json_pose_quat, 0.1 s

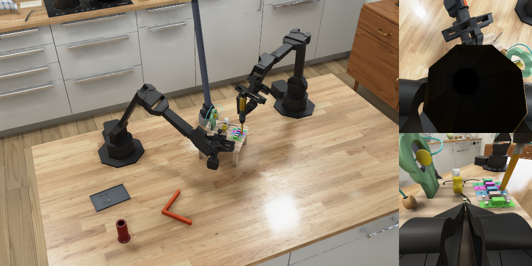R 266 -41 108, -68 62 -40, 67 74 1, 2. L 280 39 229, 15 -45 -88, -94 -34 1, 28. Camera 1589 -671 1310, -73 28 -63, 37 93 -1
{"right": {"position": [0.266, -0.041, 0.108], "rotation": [0.511, -0.295, -0.782, -0.201], "gripper": 0.002}, "left": {"position": [0.280, 0.039, 0.229], "rotation": [0.145, 0.795, -0.555, 0.195], "gripper": 0.028}}

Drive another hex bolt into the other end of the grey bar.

{"right": {"position": [0.266, -0.042, 0.109], "rotation": [0.512, -0.296, -0.781, -0.202], "gripper": 0.000}, "left": {"position": [0.280, 0.041, 0.228], "rotation": [0.148, 0.794, -0.555, 0.199], "gripper": 0.023}}
